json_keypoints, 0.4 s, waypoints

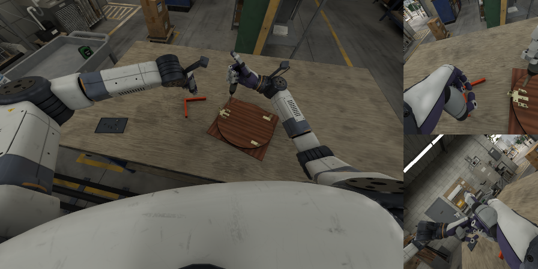R 562 -156 265, -29 95 10, 95 27 16, 0, tips 68 94 80, 22 37 68, 6 32 60, -11 29 57, -27 37 69. L 585 -44 178, 0 -35 -94, -100 0 0, 0, tips 18 -37 106, 18 -57 108, 7 -44 74, -10 -40 66, -22 -39 60. Base. Camera 116 -9 608, 49 -6 -87, -13 -99 0
{"right": {"points": [597.2, -270.5, 253.2, 552.8, -159.1, 263.5, 571.7, -153.6, 266.7], "thumb": [68.0, 93.7, 79.5], "index": [21.5, 37.2, 67.8], "middle": [5.5, 31.7, 60.0], "ring": [-11.4, 29.1, 57.5], "little": [-27.3, 37.0, 68.8]}, "left": {"points": [585.2, -2.0, 290.5, 575.4, -43.7, 178.0, 595.4, -43.7, 178.0], "thumb": [17.8, -36.9, 106.4], "index": [18.4, -57.1, 108.1], "middle": [6.5, -43.7, 74.3], "ring": [-10.1, -40.5, 66.1], "little": [-21.8, -38.6, 59.8]}, "base": [0.0, 0.0, 0.000]}

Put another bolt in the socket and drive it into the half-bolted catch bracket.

{"right": {"points": [598.9, -270.1, 313.2, 553.5, -159.0, 322.8, 572.4, -153.4, 326.2], "thumb": [63.8, 96.0, 79.7], "index": [21.7, 38.4, 63.7], "middle": [5.6, 36.0, 57.1], "ring": [-11.9, 31.4, 52.9], "little": [-27.5, 38.1, 66.1]}, "left": {"points": [585.5, -2.0, 290.1, 575.6, -43.7, 177.6, 595.6, -43.6, 177.6], "thumb": [17.8, -36.5, 106.0], "index": [18.0, -57.2, 108.1], "middle": [6.6, -44.0, 74.3], "ring": [-10.2, -40.6, 66.0], "little": [-21.5, -38.8, 59.9]}, "base": [0.1, 0.3, 0.000]}
